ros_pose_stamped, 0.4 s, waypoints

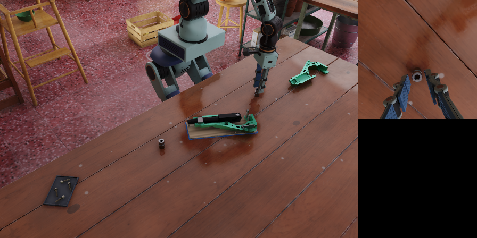R 433 32 57, 0 0 -100, -87 49 0, 33. Base. Camera 1044 -971 880, -56 48 -68, 66 76 0
pose: {position: {x: 0.4329, y: 0.0320, z: 0.0568}, orientation: {x: -0.503, y: 0.864, z: -0.001, w: 0.001}}
gripper: {position: 0.0331}
base: {forward: 0.0000, left: 0.0000, turn_left: 0.000}

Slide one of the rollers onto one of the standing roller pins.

pose: {position: {x: 0.4323, y: 0.0321, z: 0.0416}, orientation: {x: -0.502, y: 0.865, z: -0.001, w: 0.001}}
